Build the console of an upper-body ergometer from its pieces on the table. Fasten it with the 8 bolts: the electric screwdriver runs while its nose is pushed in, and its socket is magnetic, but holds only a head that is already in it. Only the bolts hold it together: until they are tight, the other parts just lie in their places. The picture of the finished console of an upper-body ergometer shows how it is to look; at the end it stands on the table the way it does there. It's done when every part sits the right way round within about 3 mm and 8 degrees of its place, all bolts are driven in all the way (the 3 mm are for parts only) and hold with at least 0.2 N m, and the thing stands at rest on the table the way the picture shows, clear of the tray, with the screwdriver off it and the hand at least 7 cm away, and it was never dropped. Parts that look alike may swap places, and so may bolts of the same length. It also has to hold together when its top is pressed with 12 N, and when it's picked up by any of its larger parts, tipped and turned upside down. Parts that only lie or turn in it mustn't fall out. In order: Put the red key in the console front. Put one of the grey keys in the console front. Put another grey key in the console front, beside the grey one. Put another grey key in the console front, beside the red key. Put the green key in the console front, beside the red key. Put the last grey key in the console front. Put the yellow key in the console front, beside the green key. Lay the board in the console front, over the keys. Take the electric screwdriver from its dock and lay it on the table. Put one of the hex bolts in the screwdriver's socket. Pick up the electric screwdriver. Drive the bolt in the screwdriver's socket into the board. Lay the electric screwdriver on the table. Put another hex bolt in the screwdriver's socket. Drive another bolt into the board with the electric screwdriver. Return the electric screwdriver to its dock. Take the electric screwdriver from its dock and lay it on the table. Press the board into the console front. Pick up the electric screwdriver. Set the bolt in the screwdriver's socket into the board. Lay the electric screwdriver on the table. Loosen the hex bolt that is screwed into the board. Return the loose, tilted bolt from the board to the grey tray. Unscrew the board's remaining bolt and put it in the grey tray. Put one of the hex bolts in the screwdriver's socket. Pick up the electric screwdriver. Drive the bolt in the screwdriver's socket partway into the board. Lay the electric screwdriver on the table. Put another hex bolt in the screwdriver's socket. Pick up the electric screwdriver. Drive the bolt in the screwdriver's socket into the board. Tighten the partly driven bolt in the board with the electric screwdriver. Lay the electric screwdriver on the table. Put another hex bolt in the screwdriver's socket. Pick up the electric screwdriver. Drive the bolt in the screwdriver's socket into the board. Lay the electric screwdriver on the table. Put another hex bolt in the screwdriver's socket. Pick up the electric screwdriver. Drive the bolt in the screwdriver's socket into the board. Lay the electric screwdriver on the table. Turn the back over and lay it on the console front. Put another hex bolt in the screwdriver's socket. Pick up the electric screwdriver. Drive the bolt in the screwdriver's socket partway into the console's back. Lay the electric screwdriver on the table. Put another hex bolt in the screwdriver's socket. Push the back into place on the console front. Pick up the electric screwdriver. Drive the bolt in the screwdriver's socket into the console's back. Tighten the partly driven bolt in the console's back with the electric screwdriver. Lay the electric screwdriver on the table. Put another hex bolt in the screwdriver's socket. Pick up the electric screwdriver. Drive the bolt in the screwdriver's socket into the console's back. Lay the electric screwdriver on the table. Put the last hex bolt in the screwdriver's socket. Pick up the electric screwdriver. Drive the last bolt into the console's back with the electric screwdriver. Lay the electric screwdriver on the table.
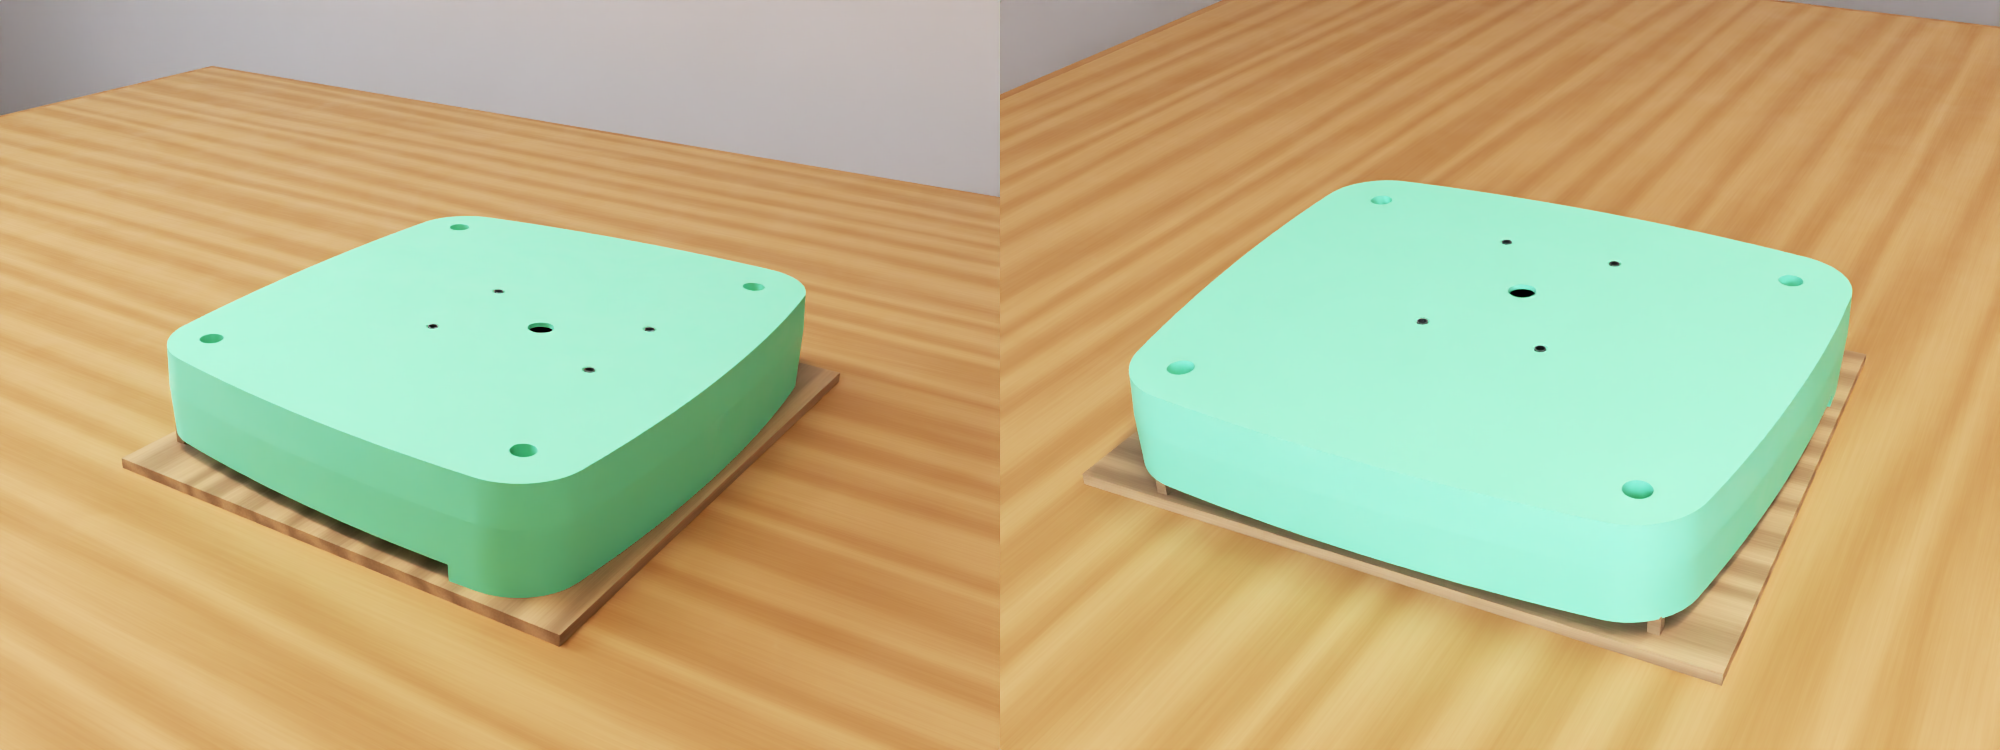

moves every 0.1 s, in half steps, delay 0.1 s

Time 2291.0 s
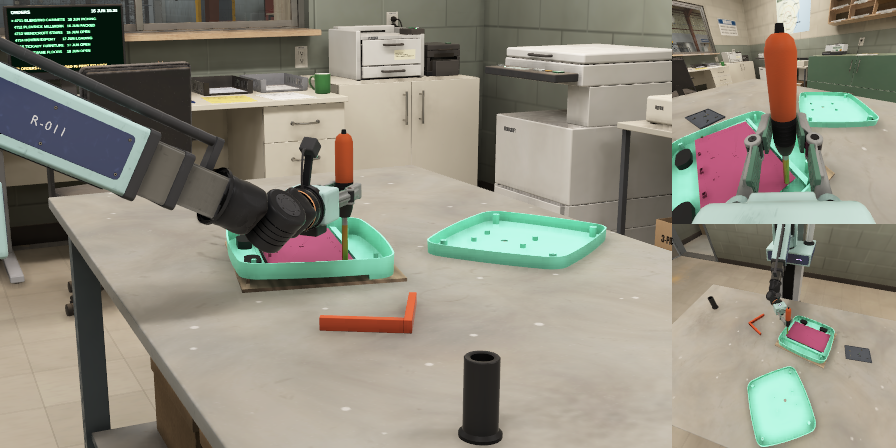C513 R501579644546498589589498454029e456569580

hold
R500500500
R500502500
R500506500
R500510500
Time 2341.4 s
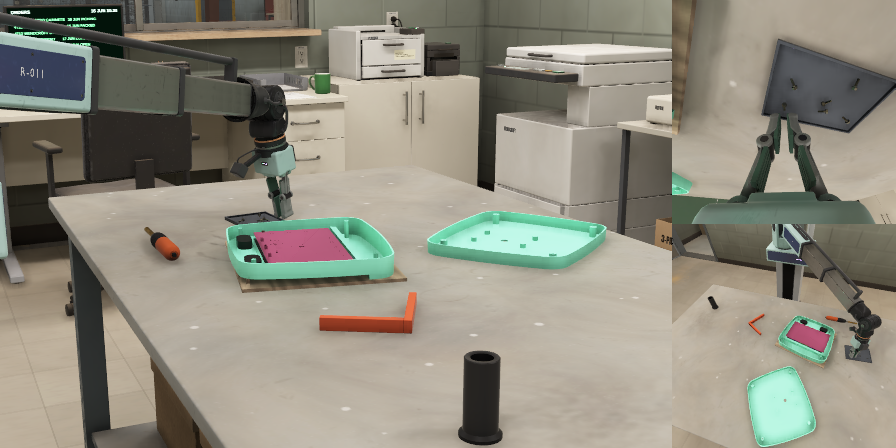C513 R471612737512598515424499565008e452549709

R501518502
R501522502
R501518502
hold
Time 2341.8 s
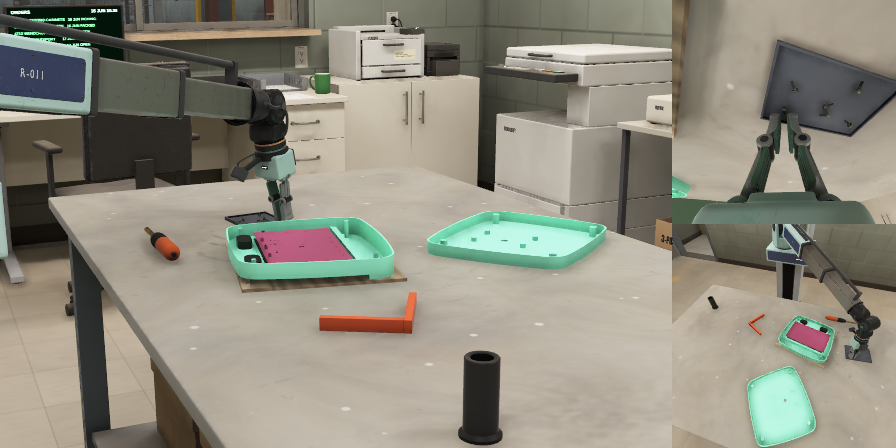C513 R471614737512598515424499565008e452552709

hold
R500502500
R500502500500500500492
hold
hold
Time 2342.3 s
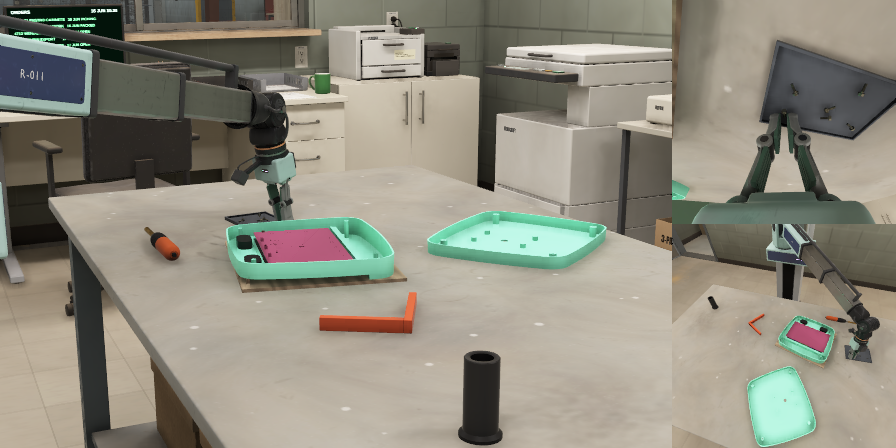C513 R471615737512598515424499565008e452553709

hold
hold
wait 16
R500500500
R499486503
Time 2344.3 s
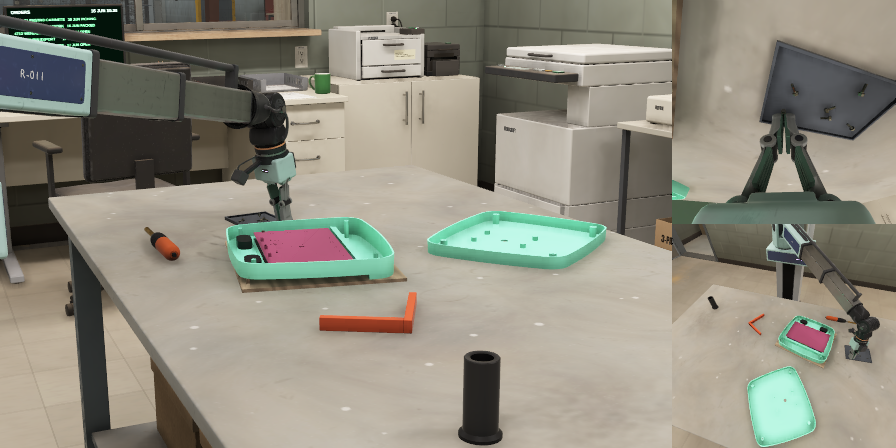C513 R471615737512598515424499565001e452553709

R496472501503498501500
R481462501506492504500
R462464496510482509500
R431478493515468516500
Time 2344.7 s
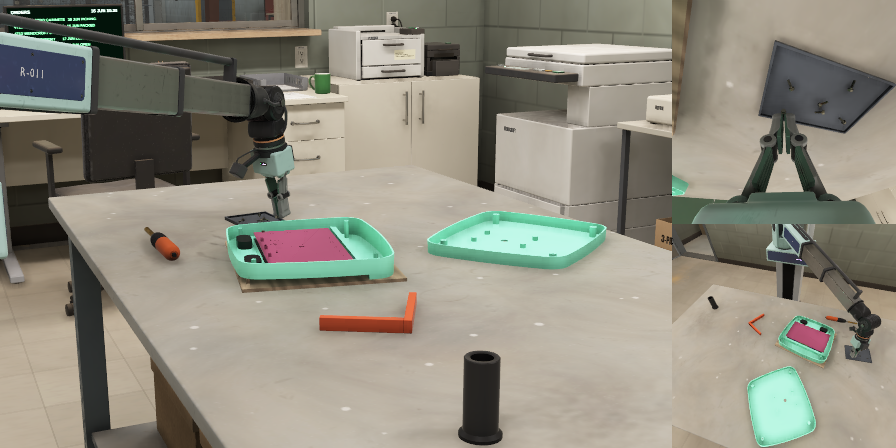C513 R469611738510598517422497563001e451550708

R405490488519456522500
R388498483525450527500
R384498483526446528500
R382498484526446528500
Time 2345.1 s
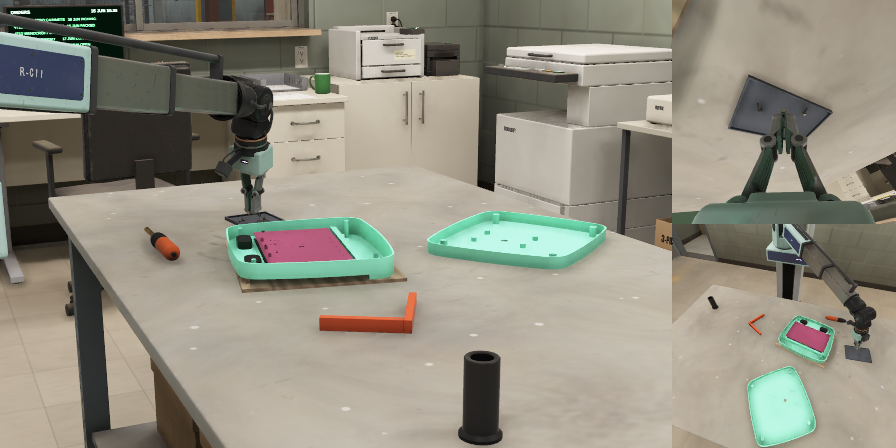C513 R453609736492595530411480540001e446548700

R382498484526444528500
R381500482526446528500
R381500480526446528500
R381502480527446530500
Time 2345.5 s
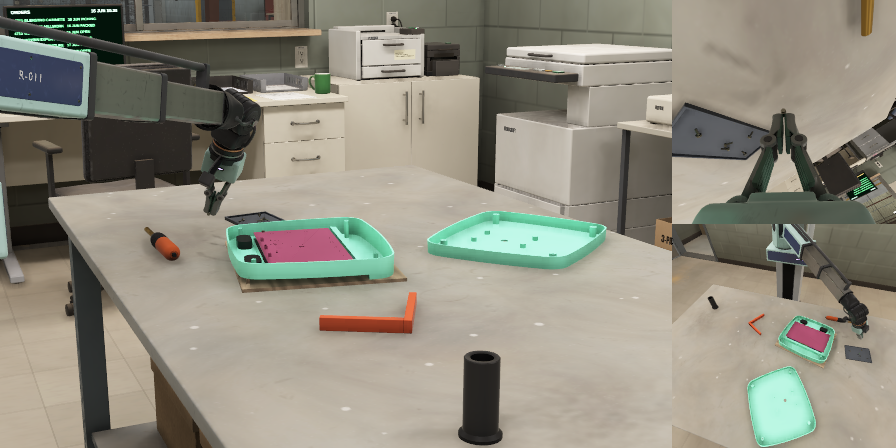C513 R432609733466587537408462506001e441551691

R381502482527444530500
R385500480526446528500
R391500480525448527500
R415506481519458522500
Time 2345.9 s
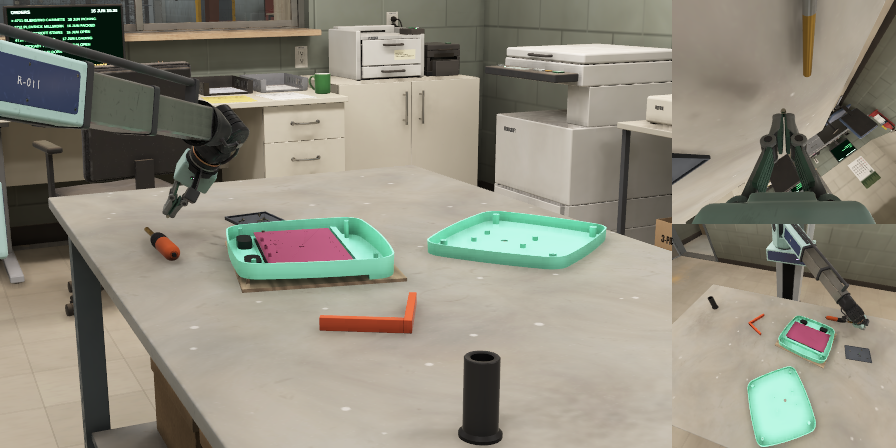C513 R411608730441573535419449471001e436557688

R444516483515470516500
R473526487
R489528489504492505500
R499522492
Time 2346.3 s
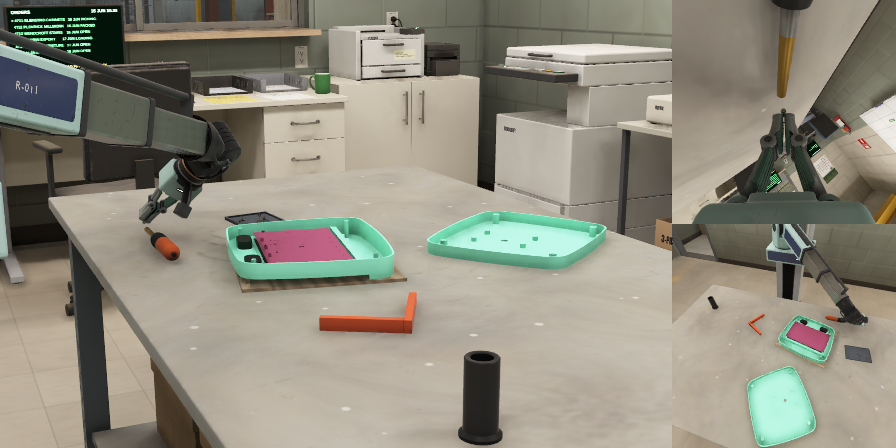C513 R402611727430565530430446453001e432564688

hold
hold
hold
R500500500
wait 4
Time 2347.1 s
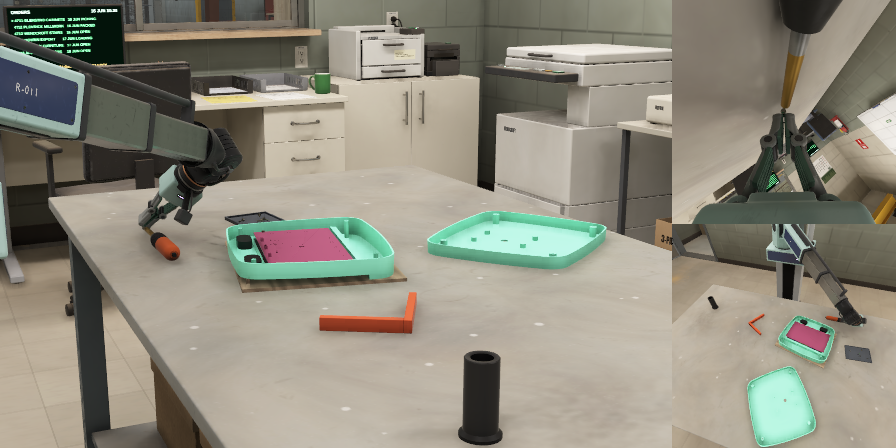C513 R402613727429564530431446453001e433567687

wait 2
R502500495
R506500489
R511500483
R511498483499502498500
R509498486
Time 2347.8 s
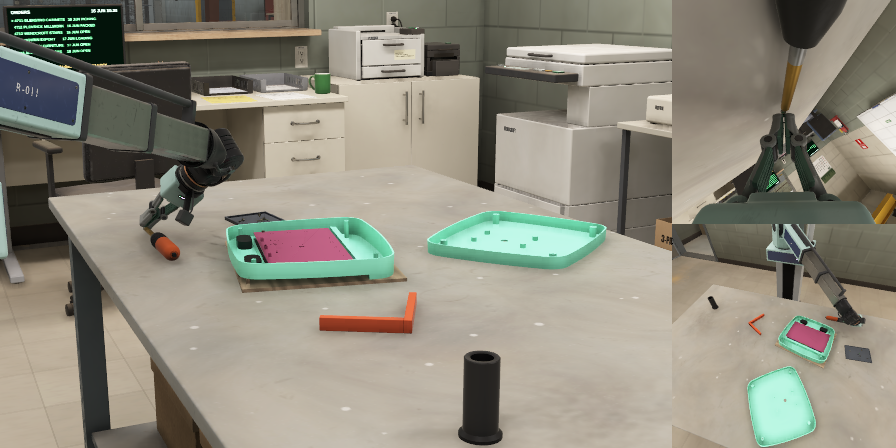C513 R403613725429564530431446453001e434567686

R505498490
R503500492
R502502493
R502500495501500497500
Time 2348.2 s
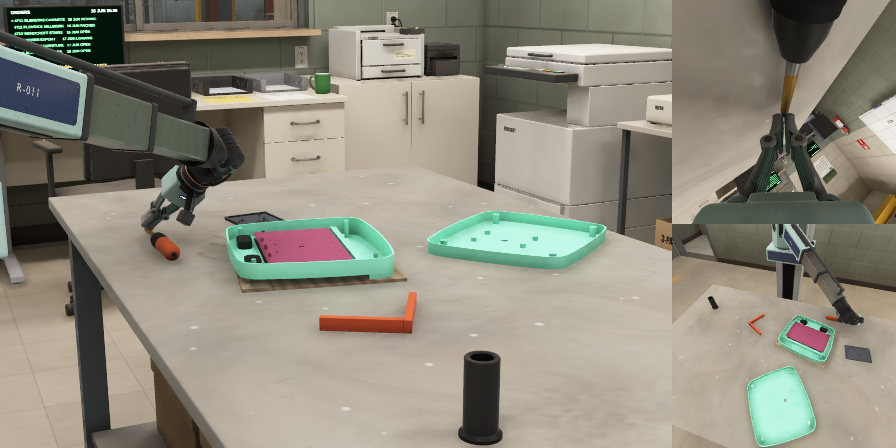C513 R404613723430565530430446453001e434566684

R502498495502500495500
R500496496503502486500
R500496496506504476500
R499496496507506467500
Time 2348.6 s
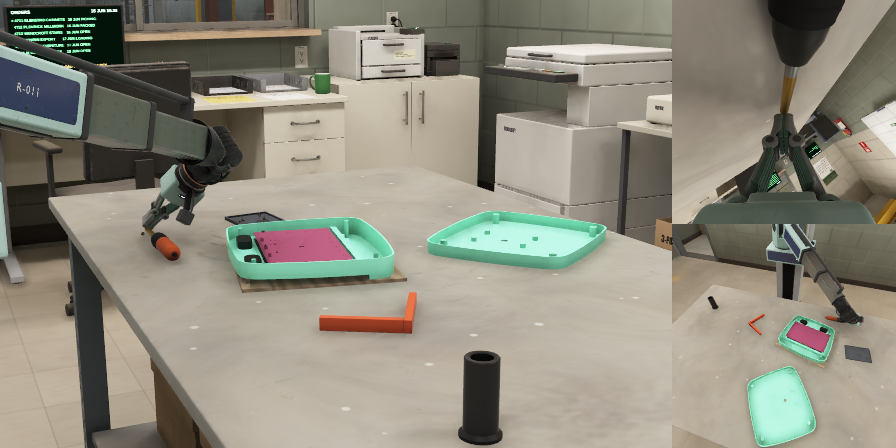C513 R404613722433567532427450453000e433565682

R496496495508508460500
R500500500500500504500
hold
R507504506497496519500
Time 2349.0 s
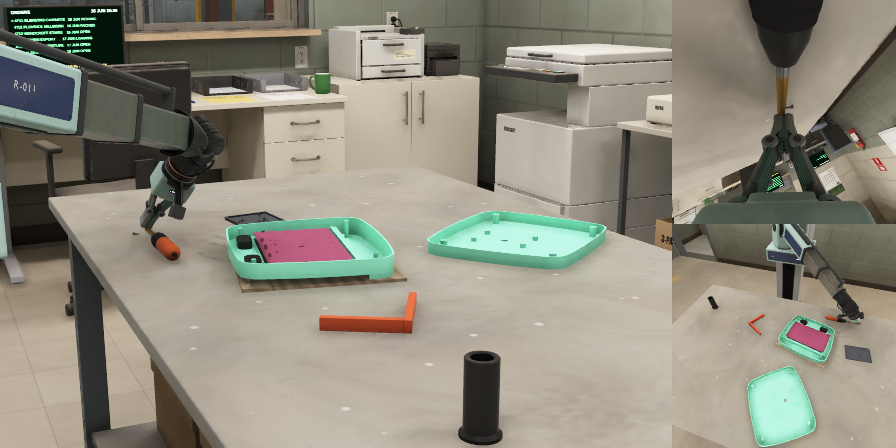C513 R404612722442573535421459454000e426560679

hold
hold
hold
hold
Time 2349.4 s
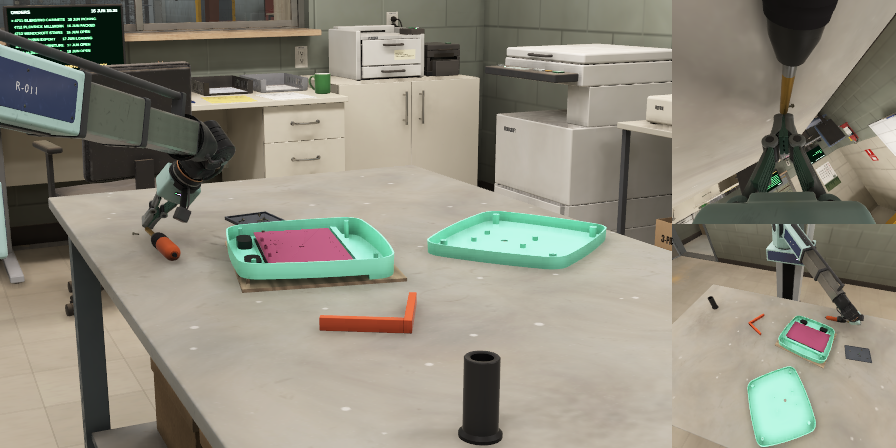C513 R404613722438571534424455453000e430563681

hold
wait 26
R500496500500500500514
R500488500500500500507
R500482500500500500509
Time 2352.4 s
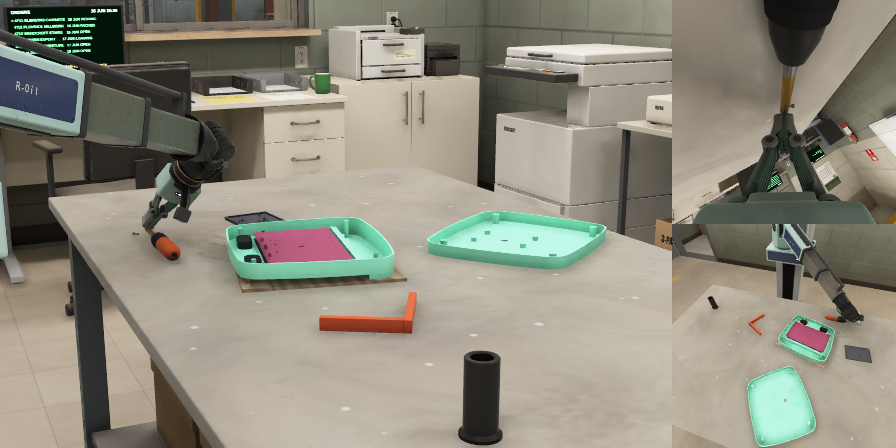C513 R404612722438571534424455453000e430563681

R500478500
R500480500
hold
hold
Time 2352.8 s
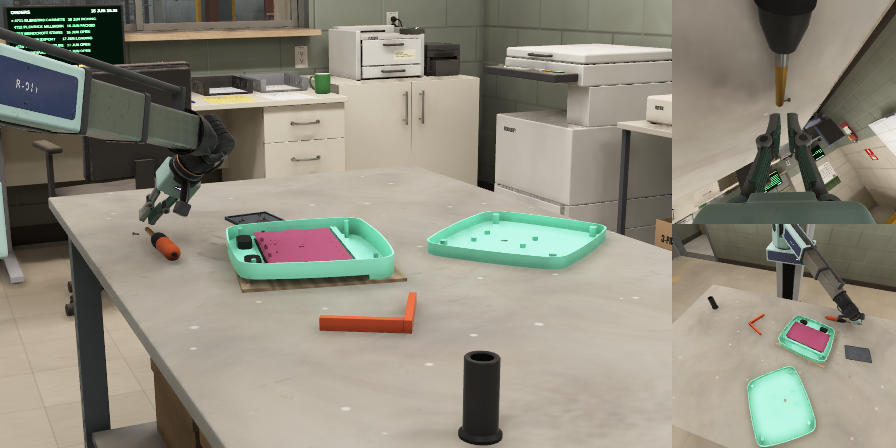C513 R404610722438571533424455453009e430560681

hold
hold
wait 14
R497496503494502491500
R492494507487504484500
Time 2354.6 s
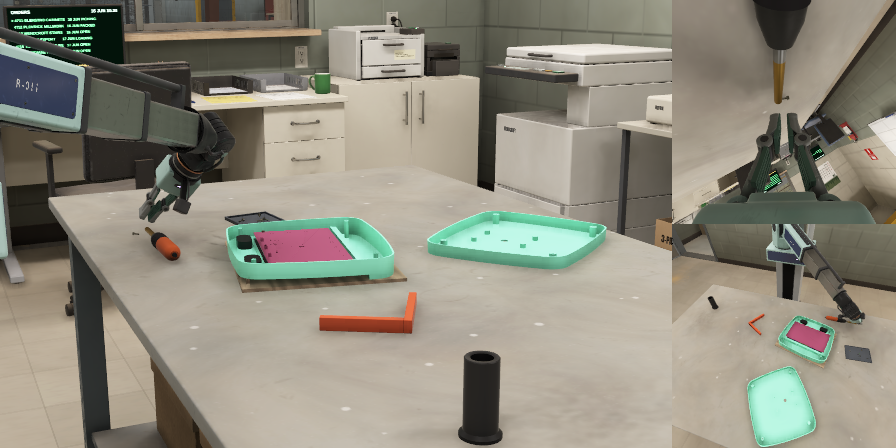C513 R404609722438571533424455453008e430559681

R484488515477508468500
R478482521470512456500
R477478524464514445500
R475478525460516442500
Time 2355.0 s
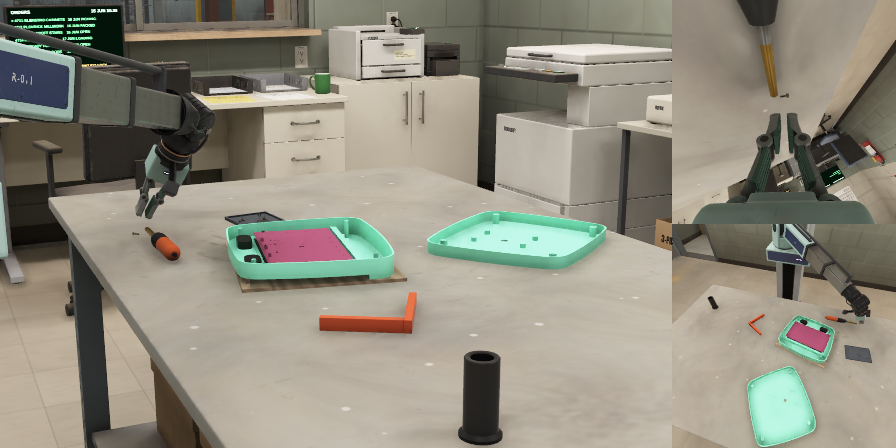C513 R402607724455586525414465463008e422552686

R477478524460516442500
R476478522464514445500
R481480518470512456500
R486486514479508468500
